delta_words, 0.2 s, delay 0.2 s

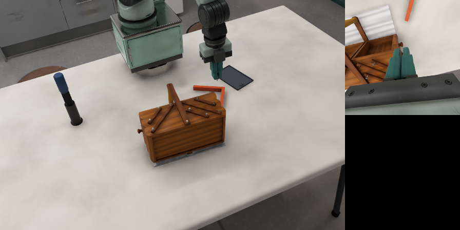R 97 706 895, 5 100 -3, 96 -4 27, 6. Camera 920, -5 70 71, 100 8 0

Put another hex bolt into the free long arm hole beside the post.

R left 64 up 6 near 41 tipnear 15 cw 28 tipright 1 close 6
